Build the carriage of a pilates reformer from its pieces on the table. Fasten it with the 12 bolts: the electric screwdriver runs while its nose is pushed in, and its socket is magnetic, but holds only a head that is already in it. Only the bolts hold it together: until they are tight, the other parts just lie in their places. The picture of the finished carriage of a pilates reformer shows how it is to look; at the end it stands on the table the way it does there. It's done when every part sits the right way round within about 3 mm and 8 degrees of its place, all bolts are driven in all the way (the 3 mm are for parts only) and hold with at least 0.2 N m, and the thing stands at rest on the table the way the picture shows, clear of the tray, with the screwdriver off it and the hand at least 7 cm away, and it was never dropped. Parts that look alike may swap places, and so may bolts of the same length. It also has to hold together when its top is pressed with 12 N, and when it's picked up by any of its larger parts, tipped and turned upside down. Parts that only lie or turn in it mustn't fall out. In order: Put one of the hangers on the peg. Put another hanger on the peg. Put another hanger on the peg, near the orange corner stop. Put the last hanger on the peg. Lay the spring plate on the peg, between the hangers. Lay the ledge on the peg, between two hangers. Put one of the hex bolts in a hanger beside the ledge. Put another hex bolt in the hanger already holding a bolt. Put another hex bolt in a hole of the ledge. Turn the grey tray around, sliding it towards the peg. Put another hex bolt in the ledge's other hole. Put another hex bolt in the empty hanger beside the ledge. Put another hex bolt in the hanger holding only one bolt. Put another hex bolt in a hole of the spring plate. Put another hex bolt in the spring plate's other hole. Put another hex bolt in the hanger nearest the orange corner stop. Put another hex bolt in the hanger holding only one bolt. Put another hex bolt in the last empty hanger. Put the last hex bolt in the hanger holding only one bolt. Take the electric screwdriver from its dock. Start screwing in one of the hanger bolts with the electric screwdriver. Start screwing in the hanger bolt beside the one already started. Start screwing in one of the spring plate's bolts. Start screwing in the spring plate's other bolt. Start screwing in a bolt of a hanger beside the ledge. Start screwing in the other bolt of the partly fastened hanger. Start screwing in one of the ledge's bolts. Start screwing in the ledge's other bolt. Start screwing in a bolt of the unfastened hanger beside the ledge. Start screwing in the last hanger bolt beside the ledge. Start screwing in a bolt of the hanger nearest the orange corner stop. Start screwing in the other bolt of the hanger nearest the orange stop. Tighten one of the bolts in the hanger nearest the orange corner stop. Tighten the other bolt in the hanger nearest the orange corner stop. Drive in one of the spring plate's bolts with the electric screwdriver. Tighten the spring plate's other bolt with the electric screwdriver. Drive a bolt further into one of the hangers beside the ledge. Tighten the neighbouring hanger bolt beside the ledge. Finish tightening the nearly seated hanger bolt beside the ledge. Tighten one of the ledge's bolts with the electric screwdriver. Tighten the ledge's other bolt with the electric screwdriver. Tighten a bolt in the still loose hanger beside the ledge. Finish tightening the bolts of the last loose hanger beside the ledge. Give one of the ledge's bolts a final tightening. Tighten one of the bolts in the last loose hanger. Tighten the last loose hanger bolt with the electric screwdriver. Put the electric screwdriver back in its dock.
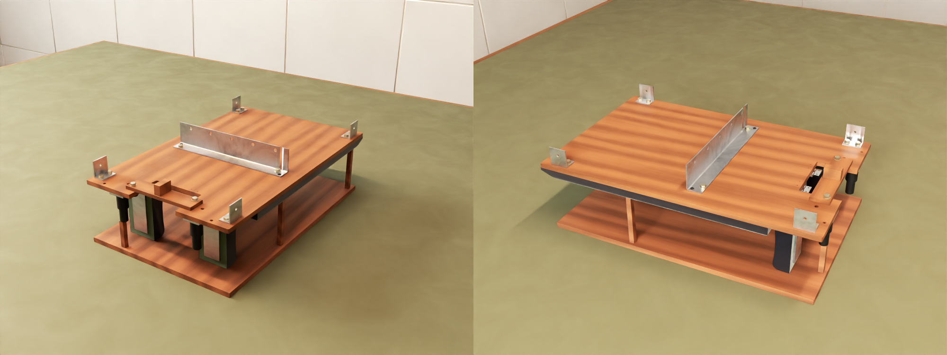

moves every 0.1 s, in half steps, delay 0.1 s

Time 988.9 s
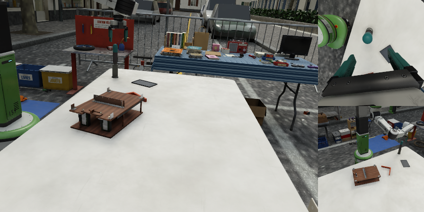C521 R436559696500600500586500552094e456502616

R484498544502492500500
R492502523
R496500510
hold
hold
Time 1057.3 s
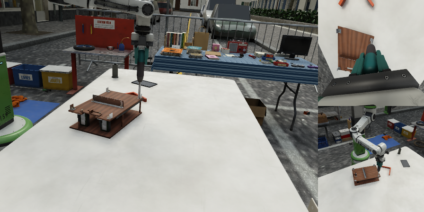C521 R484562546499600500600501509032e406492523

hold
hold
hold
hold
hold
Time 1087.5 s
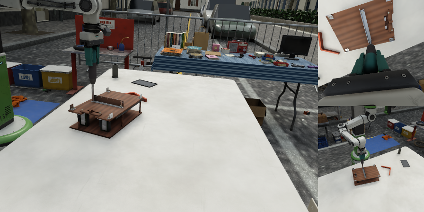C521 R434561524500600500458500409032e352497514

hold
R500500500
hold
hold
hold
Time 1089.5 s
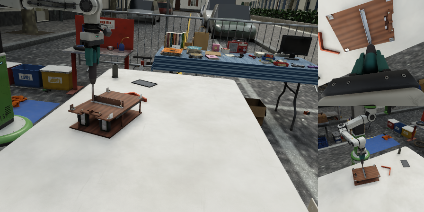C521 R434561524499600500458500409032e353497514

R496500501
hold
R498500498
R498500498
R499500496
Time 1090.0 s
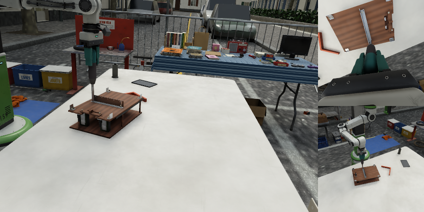C521 R434561524500600500458500409032e352497514

hold
hold
R500500498
hold
hold
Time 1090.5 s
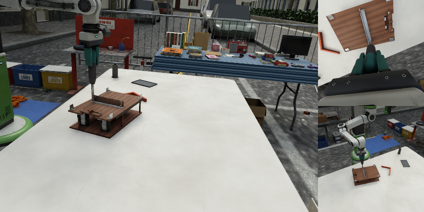C521 R434561524500600501458501409032e352498514

hold
hold
hold
hold
R500500500
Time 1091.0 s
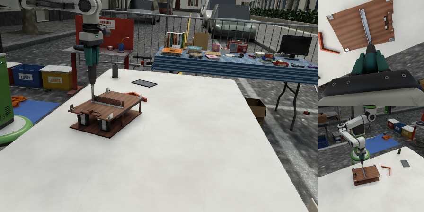C521 R434561524500600501458501409032e352497514

R500500502
R501500504
R501500504
hold
hold
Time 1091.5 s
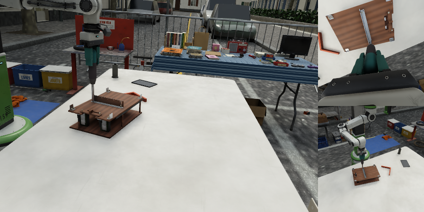C521 R434561524499600500458500409032e353497514

hold
hold
hold
hold
hold
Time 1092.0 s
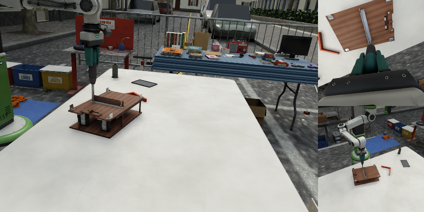C521 R434561524499600500458500409032e353497514

R498502500
hold
R498508500
R500510500
R500508500
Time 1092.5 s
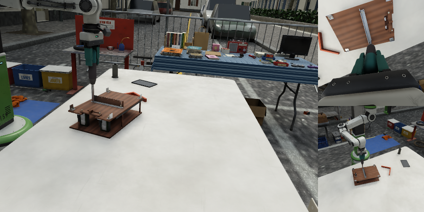C521 R434562524500600500458500409032e352498514

R500506500
hold
R500502500
R498496500
R498494500
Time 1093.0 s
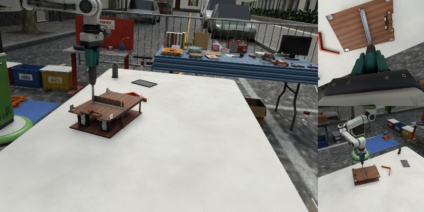C521 R434562524500600500458500409032e353498514

hold
R500500502
R500506502
R500508500
R498508500
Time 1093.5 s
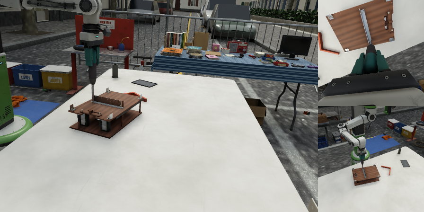C521 R434562524500600500458500409032e352497514

hold
hold
R500502500
R500496500
R500492500
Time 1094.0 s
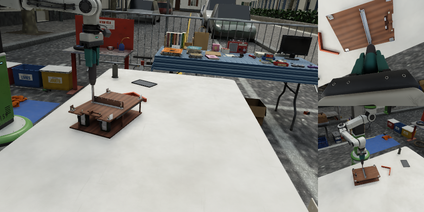C521 R434562524500600500458500409032e352498514

R498496500
R498500500
R498506502
R498510502
hold
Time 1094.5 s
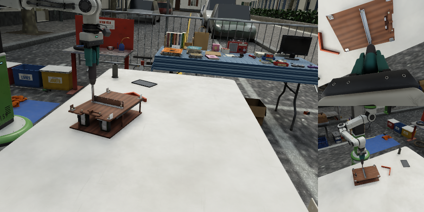C521 R434562524500600500458500409032e352498514

R500506500
hold
R500502500
R498496502
R500494500e498506502
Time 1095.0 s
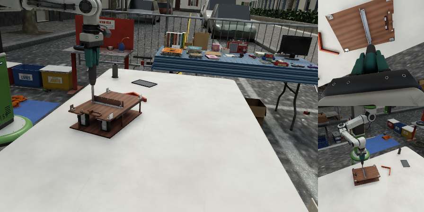C521 R434562524500600500458500409032e352498514

R500496500
hold
hold
hold
hold
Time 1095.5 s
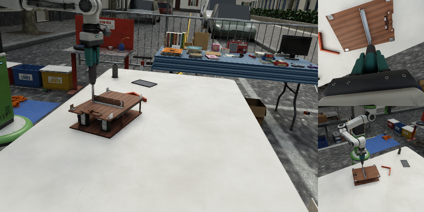C521 R434562524500600500458500409032e352498514

hold
hold
hold
hold
hold
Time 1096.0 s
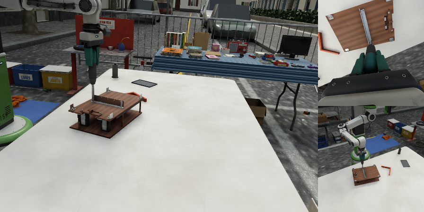C521 R434561524500600500458500409032e352498514

hold
hold
hold
hold
hold
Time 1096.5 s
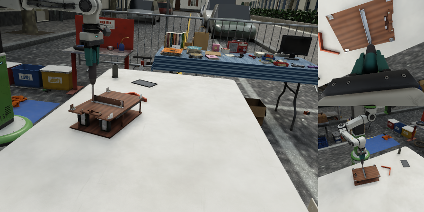C521 R434561524500600500458500409032e352498514

hold
hold
hold
hold
hold
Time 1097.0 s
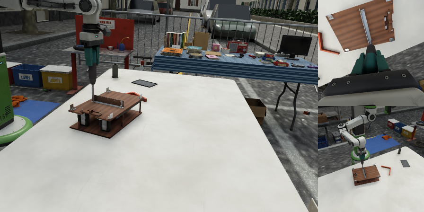C521 R434561524500600500458500409032e352498514

hold
hold
hold
hold
hold
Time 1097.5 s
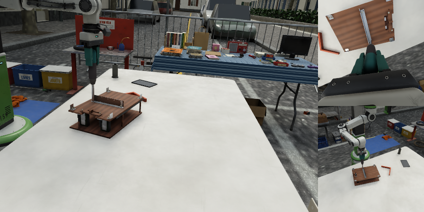C521 R434561524500600500458500409032e352498514

hold
hold
hold
hold
hold
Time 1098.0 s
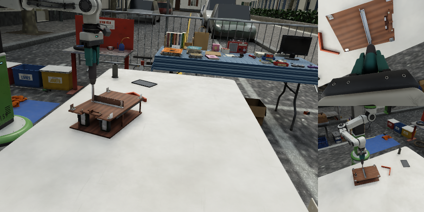C521 R434561524500600500458500409032e352498514

hold
hold
hold
hold
hold
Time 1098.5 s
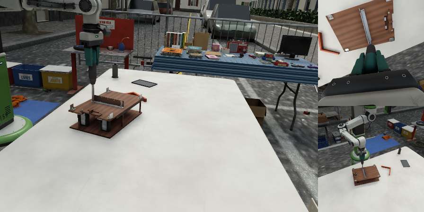C521 R434561524500600500458500409032e352498514

hold
hold
hold
hold
hold
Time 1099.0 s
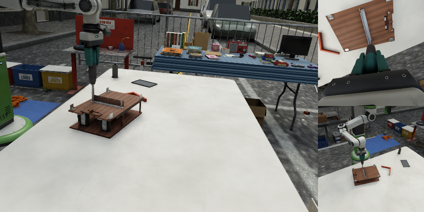C521 R434561524500600500458500409032e352498514

hold
hold
hold
R498498500
R498494500
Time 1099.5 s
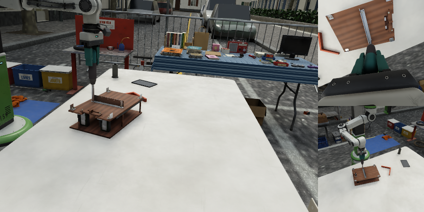C521 R434561524500600500458500409032e352498514

R498488500
R498480500
R498470500
R500466498
R507460495
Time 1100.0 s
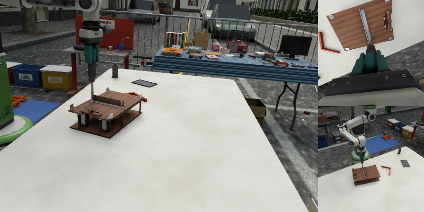C521 R434559524499600500458500409032e352496514

R517456493
R536462490
R556476483
R571488478
R579500477
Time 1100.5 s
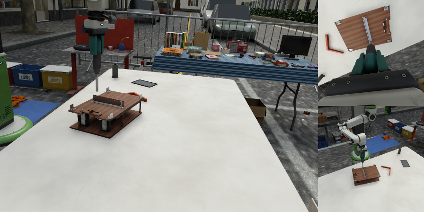C521 R441549521499600500458500409032e360491512

R581508478
R577516477
R560516480
R541514487
R523508494
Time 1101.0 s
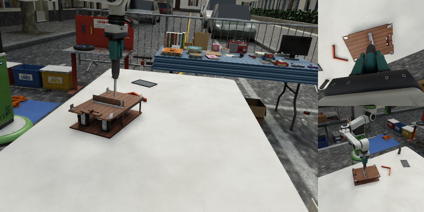C521 R461552515499600500458500409032e379491513

R509504497
hold
hold
R500496500
hold
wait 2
